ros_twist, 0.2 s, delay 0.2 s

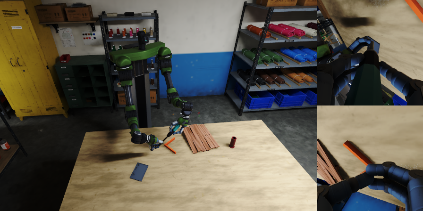R 658 -258 875, 2 53 -85, -57 -69 -44, 0, tips 0 -3 128, 12 3 130, -12 3 131. L 676 -135 980, -16 -78 -61, 64 39 -66, 18, tips 0 18 144, 12 -17 146, -12 -17 146. Base. Camera 1522 -848 2000, -68 47 -57, 57 82 -1

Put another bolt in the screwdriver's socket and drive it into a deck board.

right_twist: {linear: {x: -0.020, y: -0.012, z: 0.008}, angular: {x: 0.00, y: 0.00, z: 0.00}}
right_gripper: {position: 0.000}
right_thumb: {thumb_x: 0.000, thumb_y: 0.000, thumb_z: 0.000}
right_index: {index_x: 0.000, index_y: 0.000, index_z: 0.000}
right_middle: {middle_x: 0.000, middle_y: 0.000, middle_z: 0.000}
left_twist: {linear: {x: 0.000, y: 0.000, z: 0.000}, angular: {x: 0.00, y: 0.00, z: 0.00}}
left_gripper: {position: 0.003}
left_thumb: {thumb_x: 0.000, thumb_y: 0.000, thumb_z: 0.000}
left_index: {index_x: 0.000, index_y: 0.000, index_z: 0.000}
left_middle: {middle_x: 0.000, middle_y: 0.000, middle_z: 0.000}
cmd_vel: {linear: {x: 0.000, y: 0.000}, angular: {z: 0.00}}
